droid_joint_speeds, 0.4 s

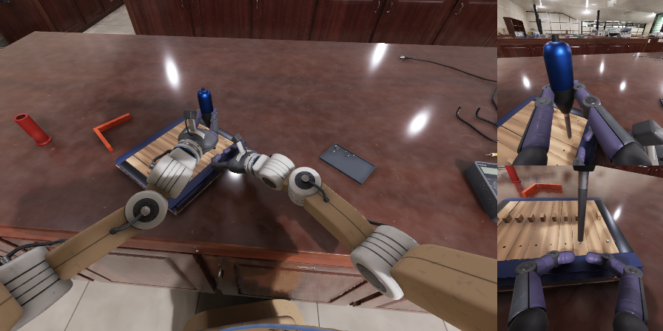R joints 30 0 -32 70 -16 -25 107, 583 11 35, 72 57 -41, 62 -79 -1, 14, tips 0 -15 130, 0 15 131. L joints 40 12 -63 88 24 -29 125, 598 8 174, 91 -42 -8, -41 -91 5, 21, tips 0 -9 150, 0 -46 156. Torso joints 439. Base. Head -8 50. Camera 104 -10 543, 63 -9 -77, -14 -99 0

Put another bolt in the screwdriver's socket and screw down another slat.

[0.00, 0.00, 0.01, 0.03, -0.01, -0.02, 0.01, 0.89, 0.000, 0.000, 0.000, 0.000, 0.000, 0.000, 0.00, 0.01, 0.01, 0.03, -0.01, -0.02, 0.00, 0.95, 0.000, 0.000, -0.003, 0.000, 0.000, 0.000, 0.000, 0.000, 0.000, 0.000, 0.00, 0.00]
